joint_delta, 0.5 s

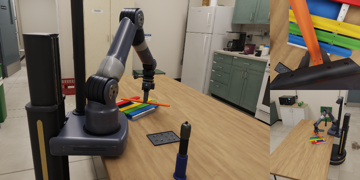R joints -59 44 88 0 56 -106, 286 373 84, -6 -11 -99, 25 96 -12, 37. Torso joints 472. Base. Camera 157 -796 522, 5 95 -30, 100 -4 4

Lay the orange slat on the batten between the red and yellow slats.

R379534427502481125493
